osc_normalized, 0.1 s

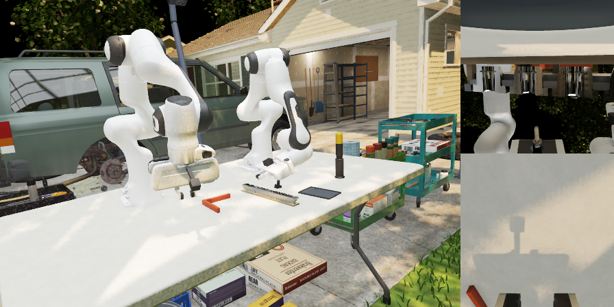R 570 -432 160, -13 4 -99, -26 -97 0, 24. L 355 59 69, -24 -92 -30, 97 -26 0, 6. Camera 1389 -882 447, -78 60 -19, 62 78 -8

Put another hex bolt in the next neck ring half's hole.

[0.000, 0.000, 0.000, 0.000, 0.000, 0.000, 0.40, 0.002, 0.000, -0.016, -0.005, 0.003, -0.004, 0.91]
